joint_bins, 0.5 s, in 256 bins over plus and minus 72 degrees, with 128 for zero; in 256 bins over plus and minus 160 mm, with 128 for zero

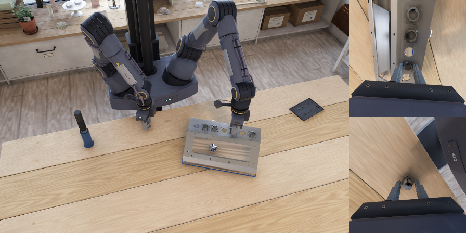R joints -26 37 1 133 -45 26 13, 293 -80 27, 0 0 -100, -83 55 0, 38. L joints -12 35 -21 89 -9 57 62, 508 263 125, 0 -1 -100, -89 46 0, 29. Torso joints 456. Base. Camera 1206 -183 1092, -64 17 -75, 26 96 -1

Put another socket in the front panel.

128 128 128 128 128 128 128 7 128 128 128 128 128 128 128 67 128 128 128 128
